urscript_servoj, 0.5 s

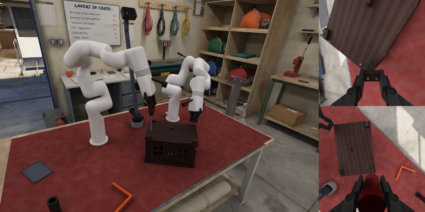R joints 18 -26 7 119 10 70 -21, 418 -123 398, 22 22 -95, 70 -72 0, 36. L joints 66 -49 -53 154 -39 41 -60, 420 211 213, 30 -32 -90, -92 14 -35, 32. Camera 1110 -556 762, -74 52 -42, 55 83 5
servoj([0.3171, -0.4512, 0.1202, 2.0820, 0.1692, 1.2147, -0.3751]) # right
rq_move(151) # right
servoj([1.1468, -0.8586, -0.9301, 2.6903, -0.6726, 0.7224, -1.0480]) # left
rq_move(162) # left

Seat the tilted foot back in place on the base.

servoj([0.3173, -0.4507, 0.1192, 2.0785, 0.1698, 1.2182, -0.3760]) # right
rq_move(179) # right
servoj([1.1361, -0.7510, -0.8296, 2.6292, -0.6008, 0.7973, -0.7697]) # left
rq_move(195) # left
